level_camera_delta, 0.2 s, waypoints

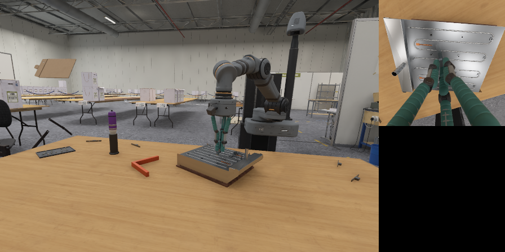R 133 225 707, 0 100 0, -100 0 -8, 10. Base. Camera 1086, 0 19 98, 100 -2 0

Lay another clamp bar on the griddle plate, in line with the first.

R501499475500517500490
